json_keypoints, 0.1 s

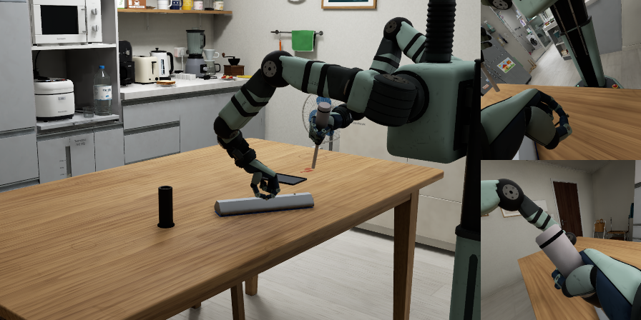R 372 12 1006, -41 79 -45, 85 52 13, 0, tips 14 43 99, 18 45 104, 4 34 99, -9 39 99. L 446 159 835, -21 21 -96, 62 78 4, 0, tips 15 -33 90, 16 -44 91, 6 -38 53, -9 -36 48. Base. Camera -524 1474 1326, 61 -76 -23, -78 -63 1
{"right": {"points": [420.9, -82.4, 1060.0, 363.0, 7.2, 1004.2, 380.0, 17.6, 1006.8], "thumb": [13.5, 42.7, 99.0], "index": [17.6, 45.2, 103.9], "middle": [4.2, 33.8, 99.4], "ring": [-9.3, 38.9, 99.0]}, "left": {"points": [471.0, 134.3, 949.5, 452.5, 167.0, 835.1, 440.1, 151.3, 834.4], "thumb": [14.9, -33.3, 90.1], "index": [16.3, -43.9, 91.3], "middle": [5.7, -37.9, 53.2], "ring": [-8.5, -35.8, 47.5]}, "base": [0.0, 0.0, 0.000]}

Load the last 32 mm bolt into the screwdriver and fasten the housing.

{"right": {"points": [402.7, -61.0, 1046.9, 340.1, 17.4, 980.4, 355.4, 29.9, 983.7], "thumb": [19.3, 66.7, 83.0], "index": [16.2, 21.4, 90.0], "middle": [4.2, 35.7, 101.1], "ring": [-9.1, 37.0, 98.4]}, "left": {"points": [476.7, 132.1, 947.0, 453.7, 161.3, 832.5, 443.6, 144.1, 831.9], "thumb": [15.7, -37.5, 87.4], "index": [16.9, -40.2, 89.2], "middle": [5.7, -37.9, 53.1], "ring": [-8.5, -35.1, 47.5]}, "base": [0.0, -0.2, 0.000]}
